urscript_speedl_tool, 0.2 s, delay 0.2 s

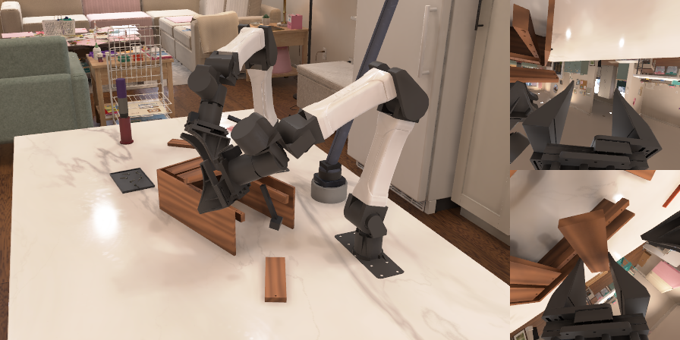R -94 518 1223, -19 80 -57, 38 -48 -79, 42. L -93 524 1041, -82 47 33, -40 -5 -92, 68. Camera 1443, 0 40 92, 100 0 0

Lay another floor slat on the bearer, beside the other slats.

speedl(in_tool([0.056, -0.105, -0.038, 0.55, 0.00, -0.83]), a=5) # right
rq_move(145) # right
speedl(in_tool([0.112, 0.012, -0.027, -0.60, 0.58, -1.30]), a=5) # left
rq_move(22) # left
